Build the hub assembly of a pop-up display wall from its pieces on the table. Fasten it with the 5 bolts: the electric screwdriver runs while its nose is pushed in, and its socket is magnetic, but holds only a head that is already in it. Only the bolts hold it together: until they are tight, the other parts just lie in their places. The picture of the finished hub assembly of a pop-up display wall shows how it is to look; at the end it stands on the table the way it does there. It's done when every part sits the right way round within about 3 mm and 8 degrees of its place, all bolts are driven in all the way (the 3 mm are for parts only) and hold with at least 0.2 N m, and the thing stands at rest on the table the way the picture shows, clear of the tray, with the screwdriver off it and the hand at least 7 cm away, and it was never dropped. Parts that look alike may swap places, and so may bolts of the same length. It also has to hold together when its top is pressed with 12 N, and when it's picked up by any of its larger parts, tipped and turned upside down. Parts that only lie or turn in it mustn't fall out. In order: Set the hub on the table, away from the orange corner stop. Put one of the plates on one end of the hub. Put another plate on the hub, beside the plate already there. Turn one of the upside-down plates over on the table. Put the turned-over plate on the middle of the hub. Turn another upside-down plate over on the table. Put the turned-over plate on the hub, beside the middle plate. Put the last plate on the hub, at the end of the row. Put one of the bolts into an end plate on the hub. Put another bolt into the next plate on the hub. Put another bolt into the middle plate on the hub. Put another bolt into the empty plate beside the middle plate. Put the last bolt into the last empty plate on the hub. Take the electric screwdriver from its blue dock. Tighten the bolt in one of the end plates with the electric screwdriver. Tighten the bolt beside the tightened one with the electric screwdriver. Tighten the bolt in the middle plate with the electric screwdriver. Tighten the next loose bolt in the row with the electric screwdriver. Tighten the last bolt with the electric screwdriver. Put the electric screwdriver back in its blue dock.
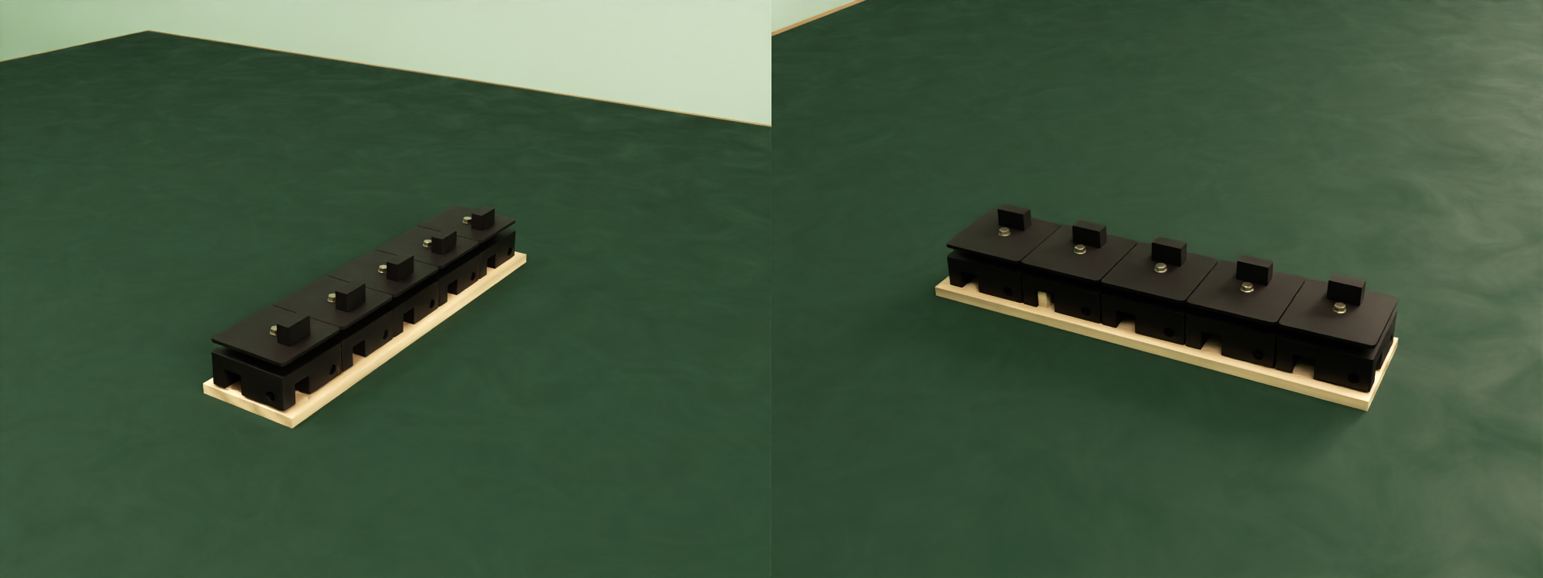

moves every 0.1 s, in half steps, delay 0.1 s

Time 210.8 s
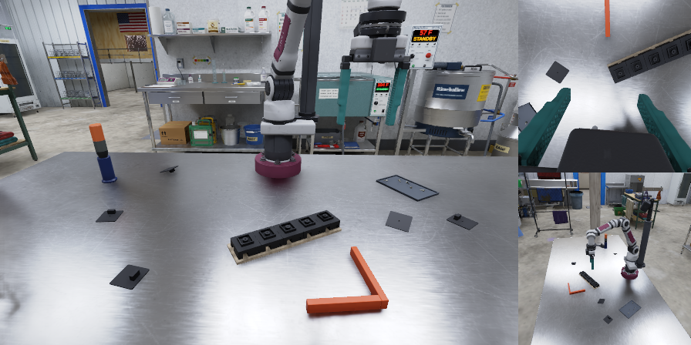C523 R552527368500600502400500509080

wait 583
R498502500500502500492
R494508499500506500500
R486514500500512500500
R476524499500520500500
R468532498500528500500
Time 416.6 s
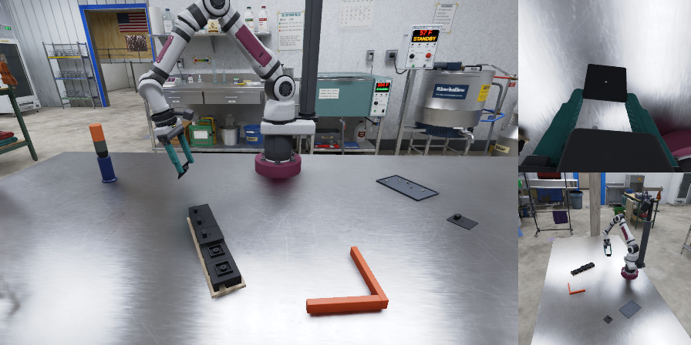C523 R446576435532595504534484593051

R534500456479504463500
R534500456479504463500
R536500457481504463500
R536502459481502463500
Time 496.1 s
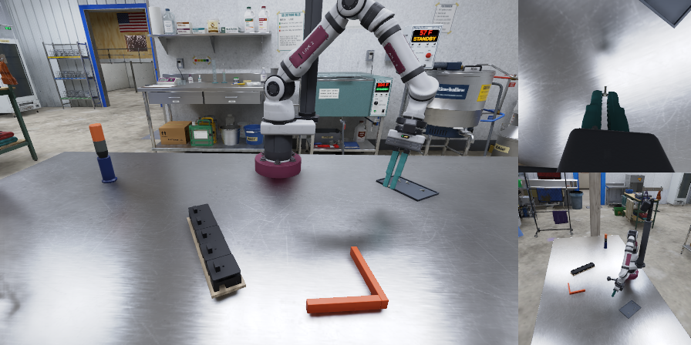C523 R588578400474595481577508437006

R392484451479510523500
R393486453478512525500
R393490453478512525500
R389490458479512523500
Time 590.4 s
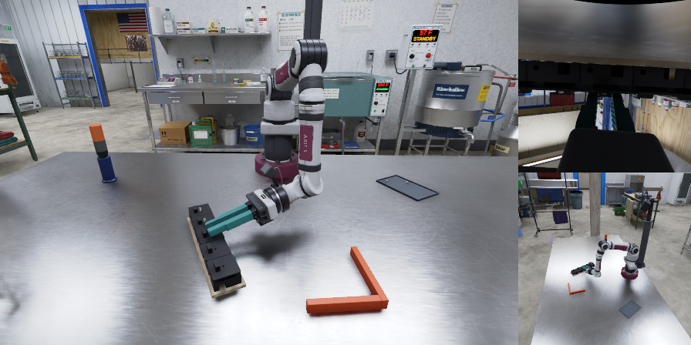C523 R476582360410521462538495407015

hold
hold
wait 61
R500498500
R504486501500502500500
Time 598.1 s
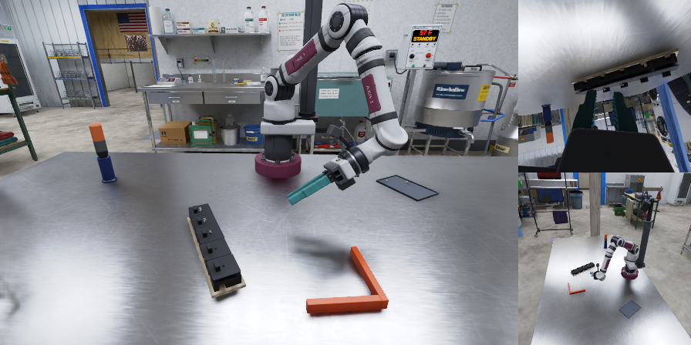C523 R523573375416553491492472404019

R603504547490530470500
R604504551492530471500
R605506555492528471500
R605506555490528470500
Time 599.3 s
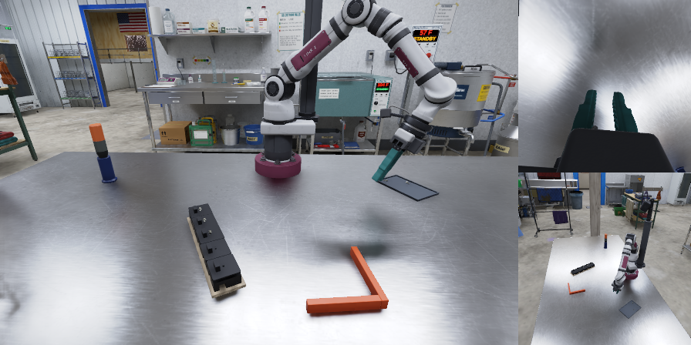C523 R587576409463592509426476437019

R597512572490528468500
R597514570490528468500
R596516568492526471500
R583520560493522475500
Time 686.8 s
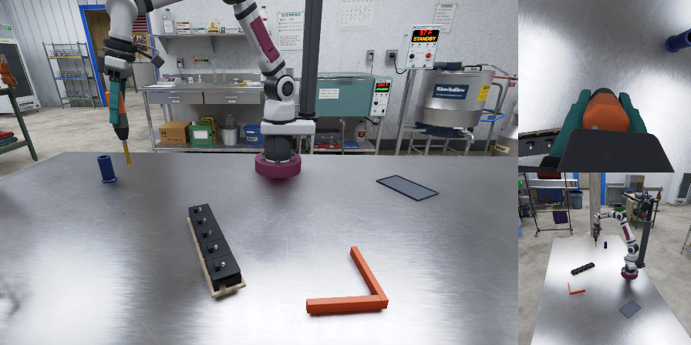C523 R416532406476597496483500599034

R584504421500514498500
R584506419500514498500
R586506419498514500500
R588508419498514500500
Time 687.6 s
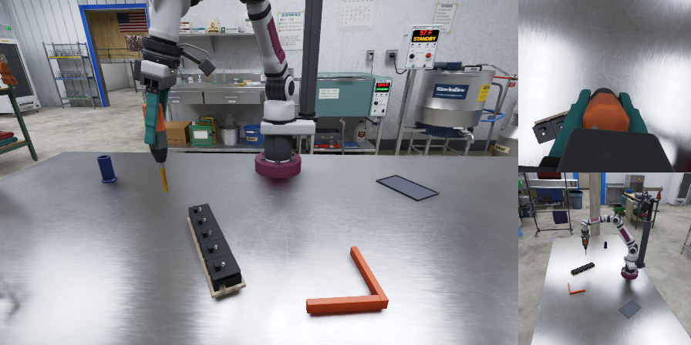C523 R451535371475597501504500600034

R584516421498514500500
R581516422498512500500
R579518422498512498500
R577520424498512498500
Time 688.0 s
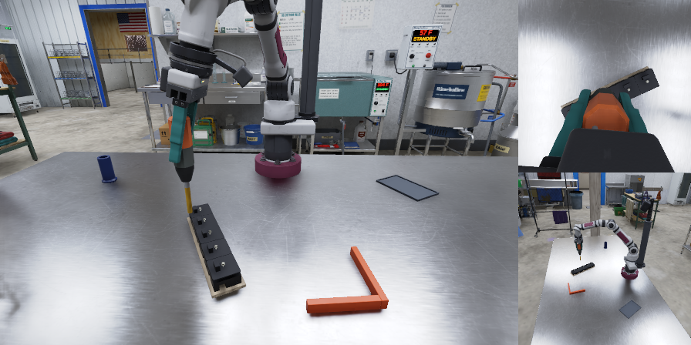C523 R470538352475597504515500599033

R565526436498512500500
R549530452498508500500
R531534468
R512536484
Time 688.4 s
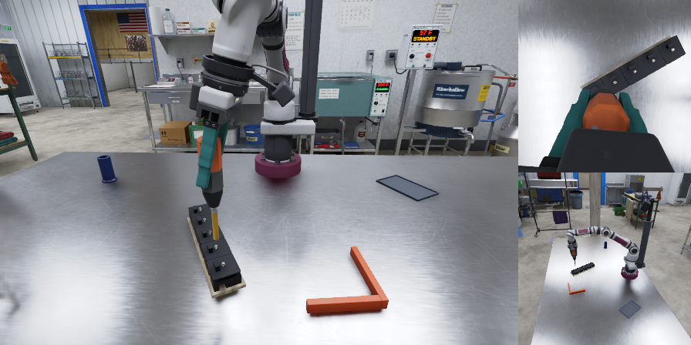C523 R482543341475597505522500597034

R503530494
R500516498
R500504500500502500500
hold
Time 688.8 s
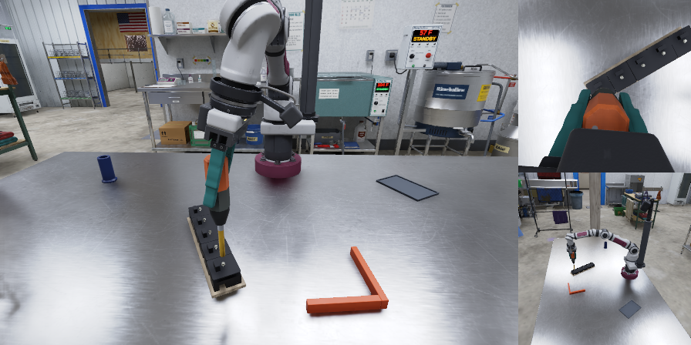C523 R483549339476597505522501597034

R500498500500500500500
hold
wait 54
R500502498
R500508498
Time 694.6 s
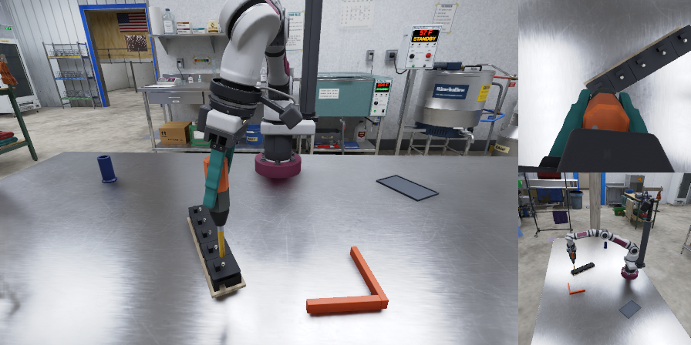C523 R483549339476597505523501597034

R500512498
R502512498
R502510498
R500506498
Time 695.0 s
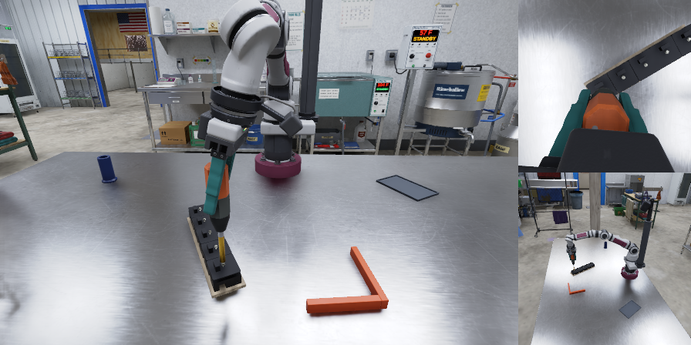C523 R483552339476597505523501597034

hold
R500504500
hold
hold
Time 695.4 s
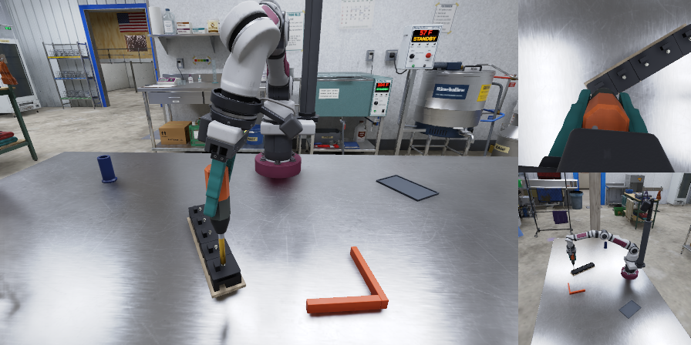C523 R483553338476597505523501597034

R498504498
hold
hold
hold
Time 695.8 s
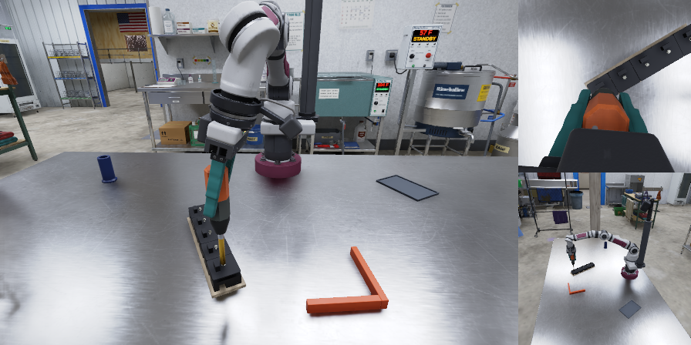C523 R483553338476597505523501597034

hold
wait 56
R500500500
R500498500500498500500
R500498500500492500500
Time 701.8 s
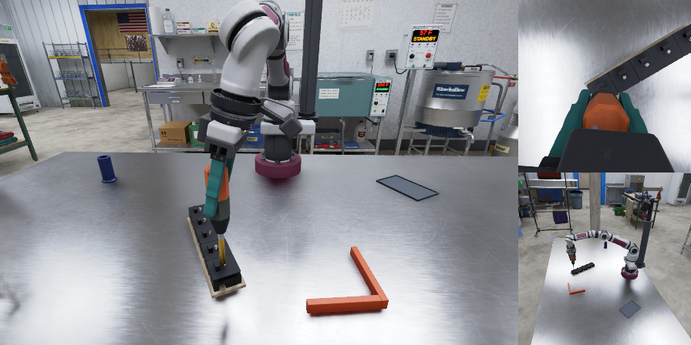C523 R483553338476597505522501597034

R500494500500486500500
R500492498500480500500
R500492500500478500500
R500494500500478500500
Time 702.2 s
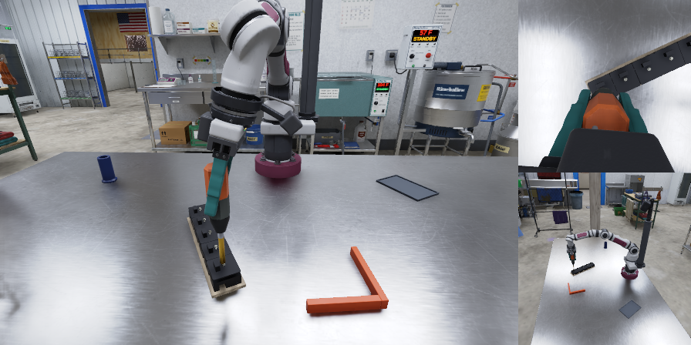C523 R483552338476597502511500599034

R500492498500478500500
R500494498500478500500
R500494500500478500500
R500494500500482500500
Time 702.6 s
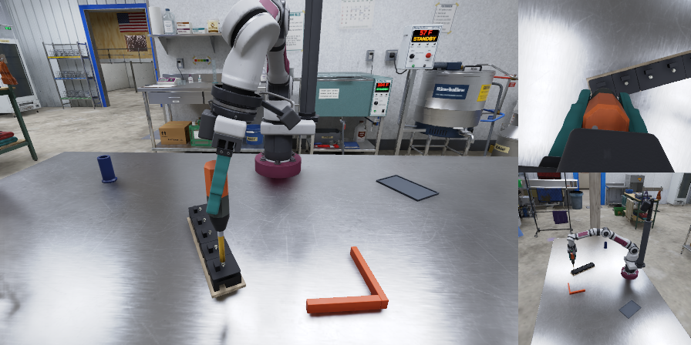C523 R483551337476597498494501600034

R500494498500488500500
R500494500500494500500
R500494500
hold
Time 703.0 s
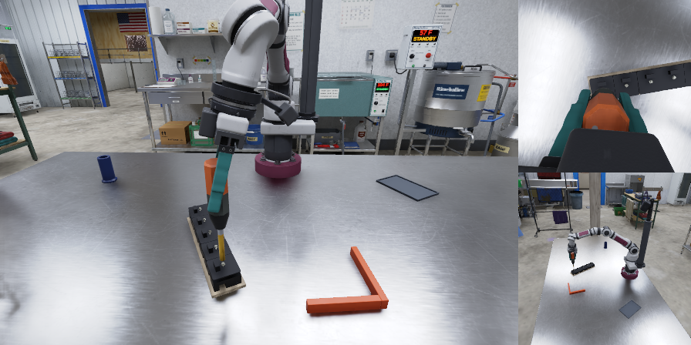C523 R483550337476597496486501599034

hold
hold
hold
hold
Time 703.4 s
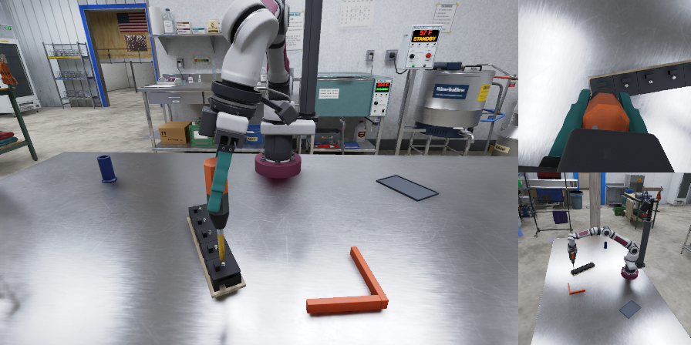C523 R483550337476597496487501599034

hold
hold
hold
hold
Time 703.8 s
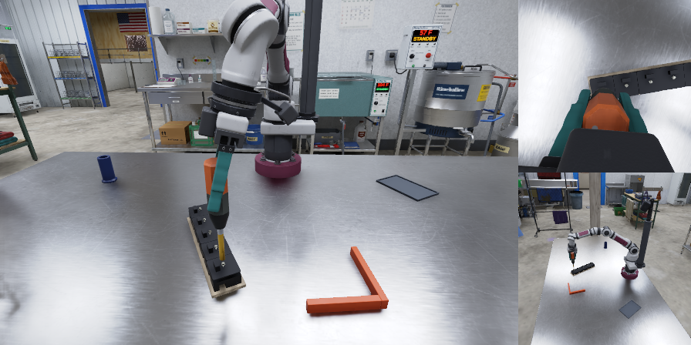C523 R483550337476597496487501599034

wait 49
R500504500
R500508502
R502508502
R502506500
R502506500
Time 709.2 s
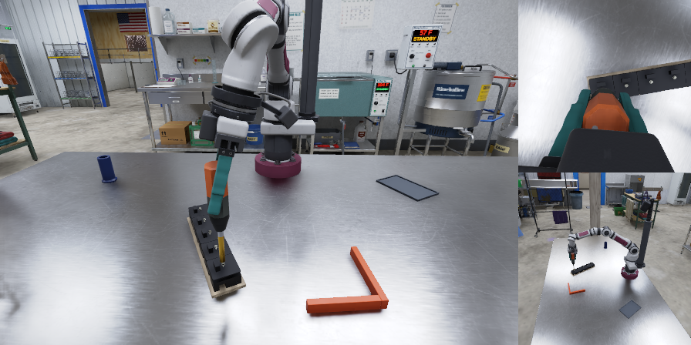C523 R483552338476597496487501599034

R500504500
hold
R500500500
R500498500
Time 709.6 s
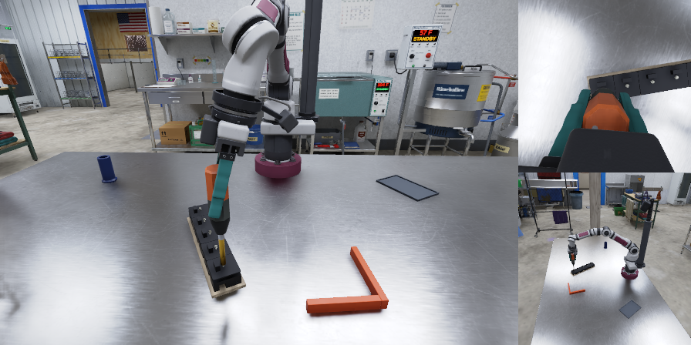C523 R483553337476597496487501599034

hold
hold
R500500500
hold
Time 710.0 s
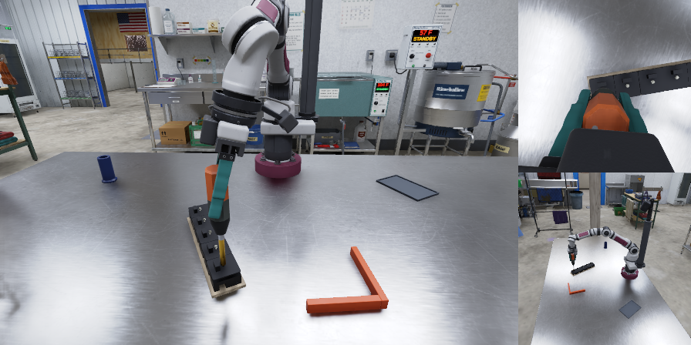C523 R483553337476597496487501599034

hold
hold
hold
hold
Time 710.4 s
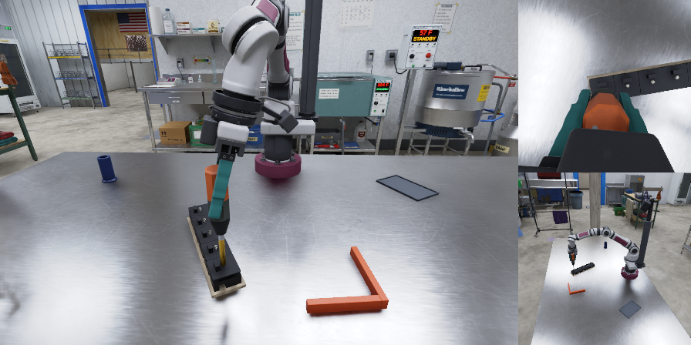C523 R483553337476597496487501599034

hold
hold
hold
hold
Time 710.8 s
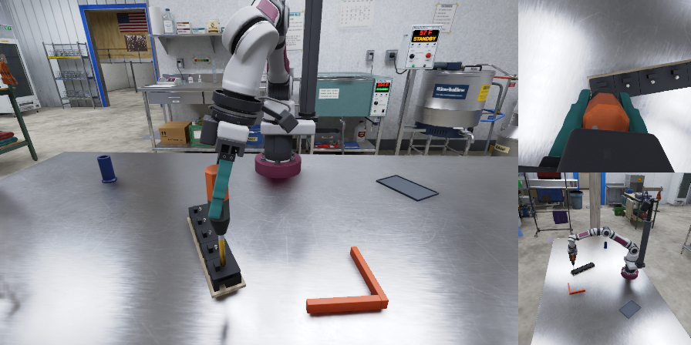C523 R483553337476597496487501599034

hold
hold
hold
hold
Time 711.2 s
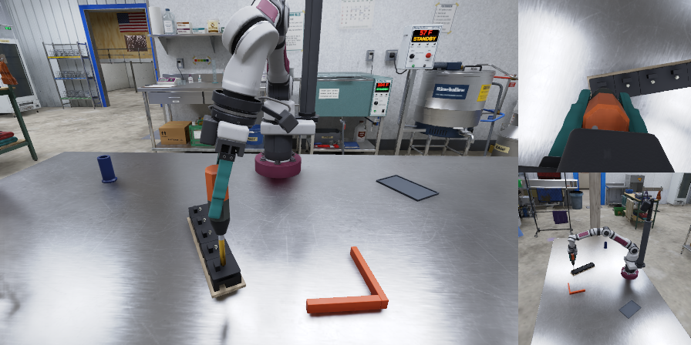C523 R483553337476597496487501599034

hold
hold
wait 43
R498502500
R498504500
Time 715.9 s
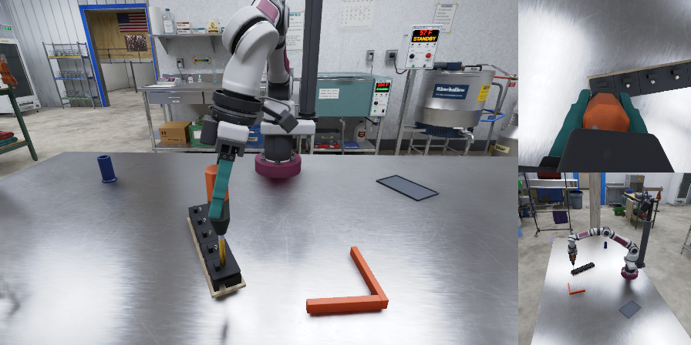C523 R483553337476597496487501599034

R498508500
R500508500
R498508500
hold
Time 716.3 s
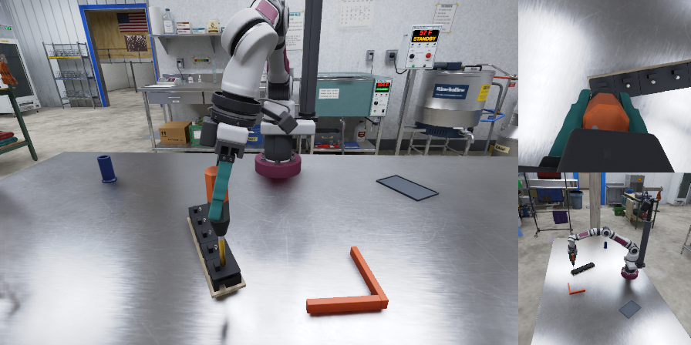C523 R483554337476597496487501599034

R498508500
hold
R500506498
R500506498
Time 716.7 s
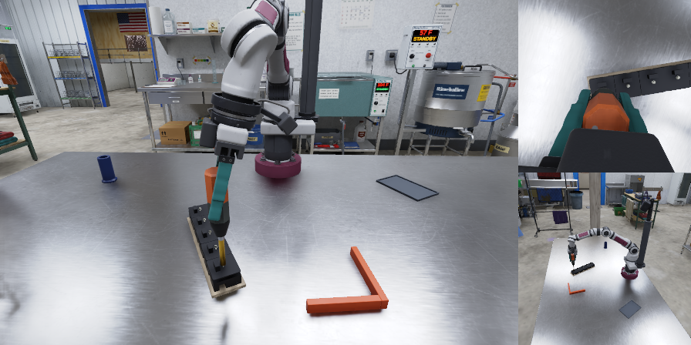C523 R483554337476597496487501599034

hold
hold
R500506500
R500508500
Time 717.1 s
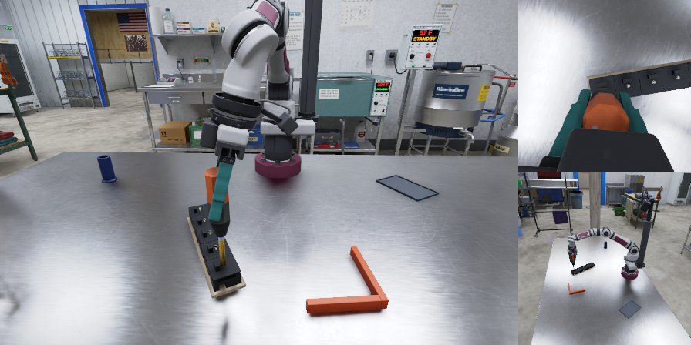C523 R483554337476597497487500599034

hold
hold
hold
hold
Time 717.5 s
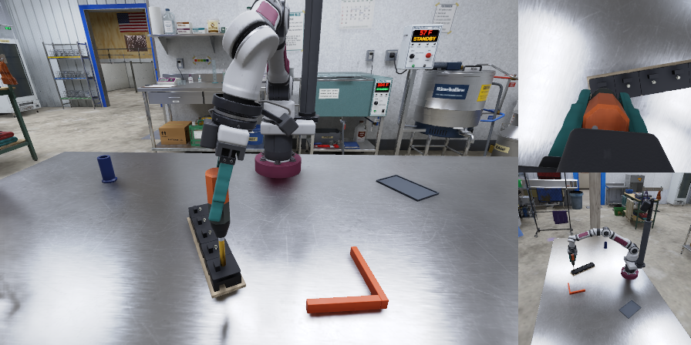C523 R483554337476597496487500599034

hold
hold
hold
hold
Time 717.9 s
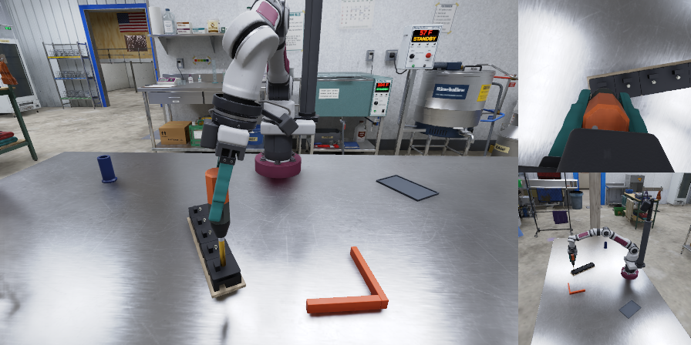C523 R483554337476597496487500599034

R500508500
hold
hold
hold
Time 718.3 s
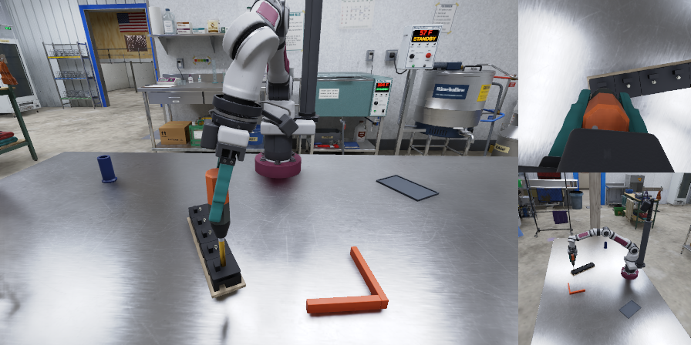C523 R483555337476597496487500599034

hold
hold
hold
hold
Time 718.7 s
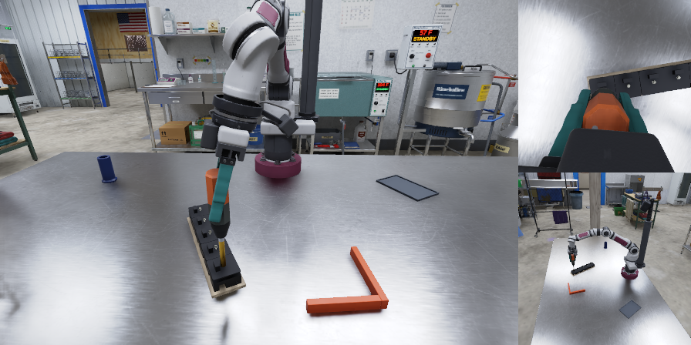C523 R483555337476597496487500599034

R500508502
hold
R500506500
hold
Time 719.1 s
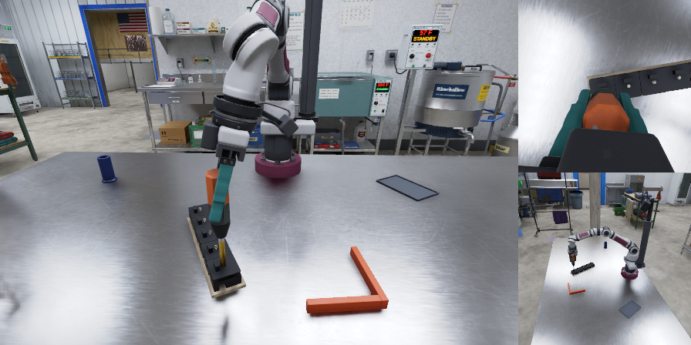C523 R483555337476597496487501599034

hold
hold
hold
hold
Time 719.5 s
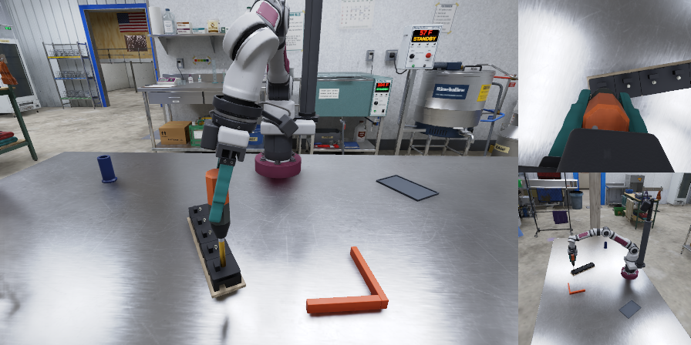C523 R483555337476597496487501599034

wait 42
R500504502
R500502502498500500500
R497500506496500497500
R495502507492498497500
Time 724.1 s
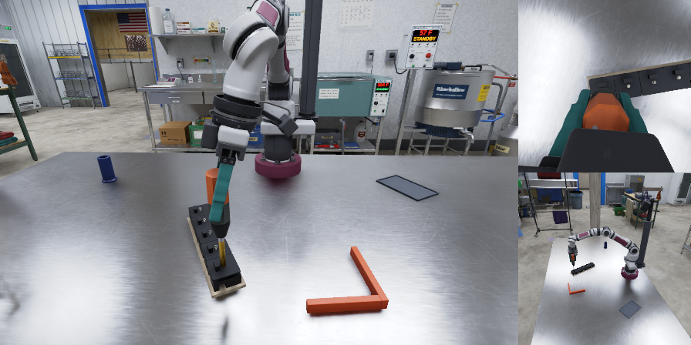C523 R483555338476597495487501599034

R494504511490500497500
R494504511490500497500
R494504513489502494500
R494504513489502494500
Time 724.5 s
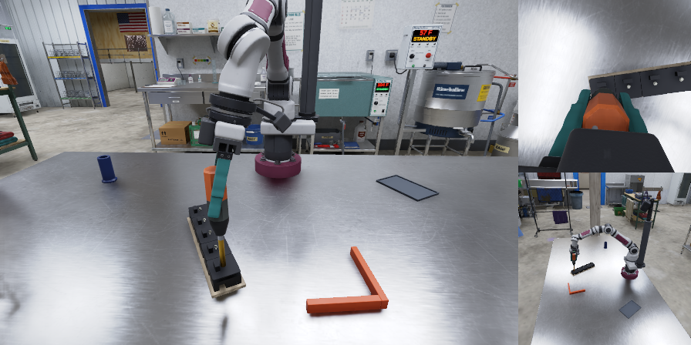C523 R482555340479597488485509598034

R496504514490502497500
R496504512490502497500
R496506514491500495500
R494506513491500495500
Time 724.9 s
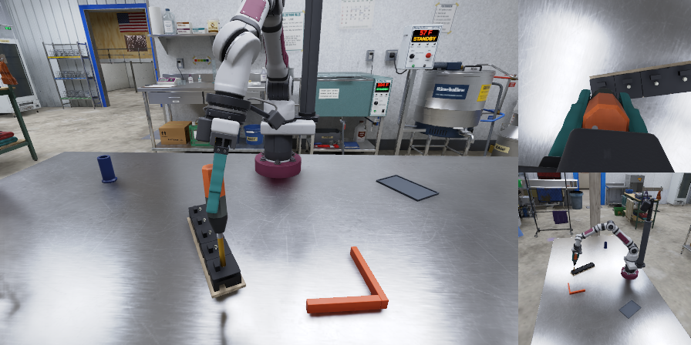C523 R481555342482596479487519597034

R496506514491500495500
R496506514491500495500
R496506512491500495500
R496508512491500495500
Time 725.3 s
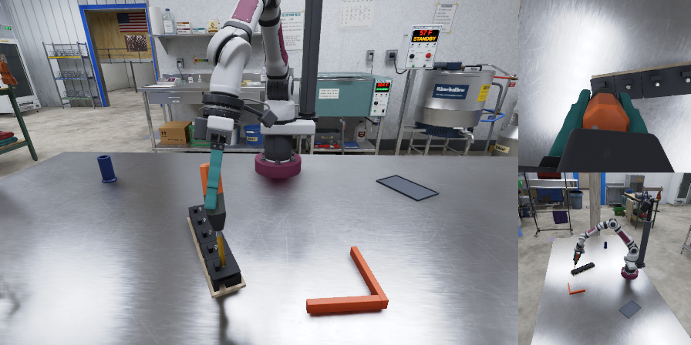C523 R480556345487594469487529595034

R496508514491500493500
R496508514491500493500
R496508514493500495500
R498510514493500495500
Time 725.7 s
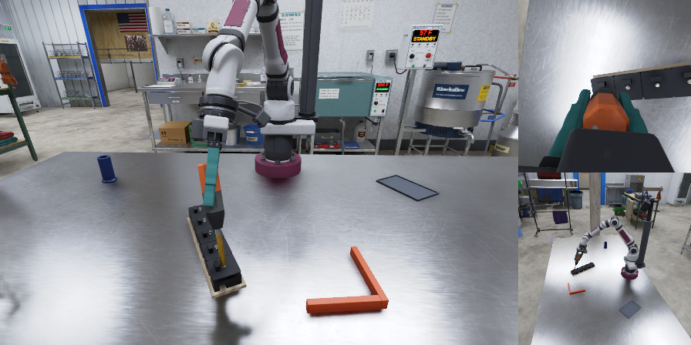C523 R479557348491591461488538592034

R496508514493500495500
R496502514495500495500
R496496512499500496500
R497486508
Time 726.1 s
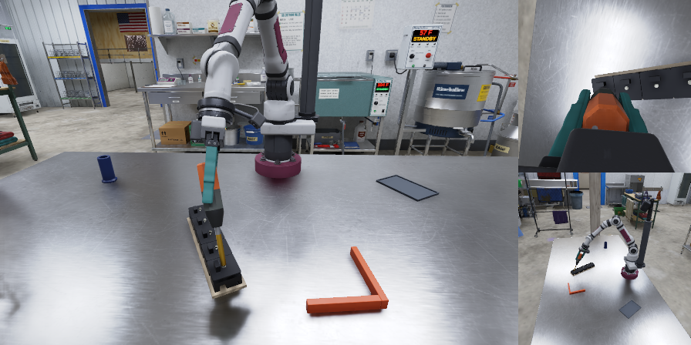C523 R478558350493588453490546588034

R499478504504502499500
R502480502508508501500
R500484498514512504500
R499486496520514505500
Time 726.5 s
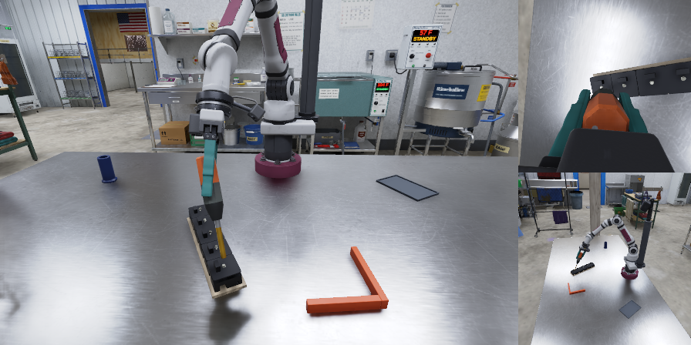C523 R478554352492591459494541591033

R498488498523516505500
R500490498525518506500
R501490496523518505500
R500490498523518505500
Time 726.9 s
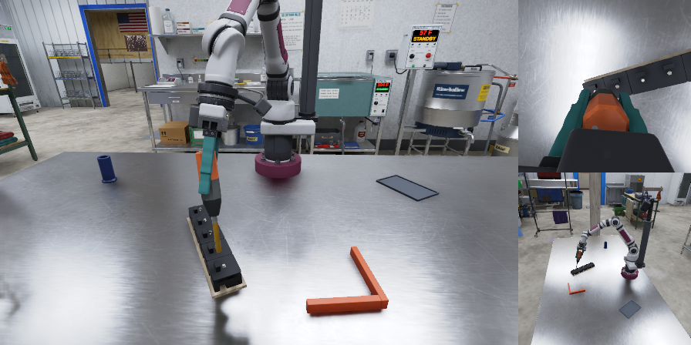C523 R477552351484596477504524597034

R500492498522518505500
R503494496522518505500
R501494496522516505500
R501494496518512504500
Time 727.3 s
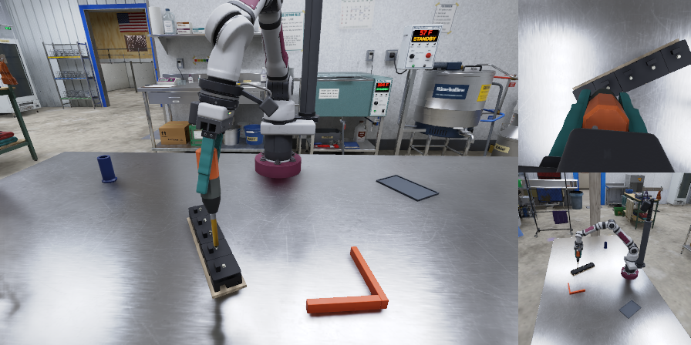C523 R478550351479598496517507598034

R503498496512508502500
R502502498506506501500
hold
R500500500
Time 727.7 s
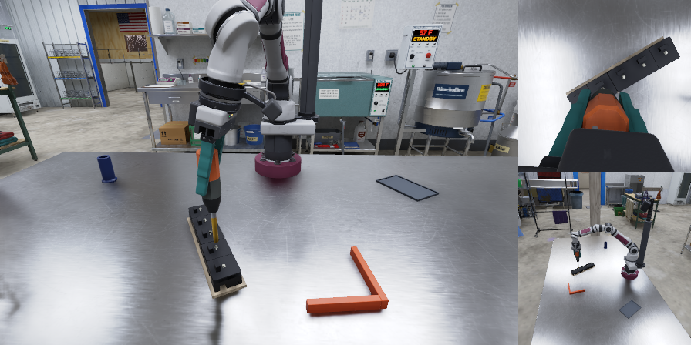C523 R478550350477597505523500597034

hold
hold
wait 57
R500502500
R500508500
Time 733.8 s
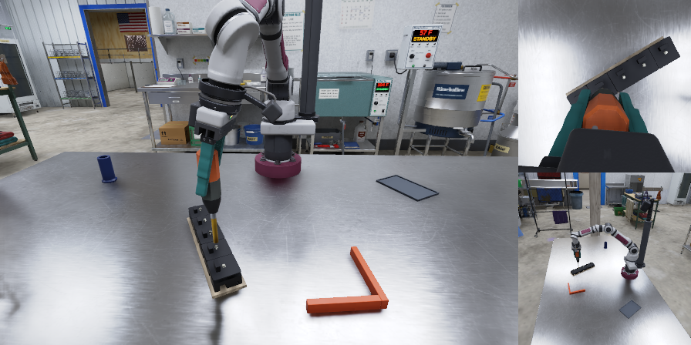C523 R478550350477597505523500597034

R500510500
R500508500
R500504502
R500502502
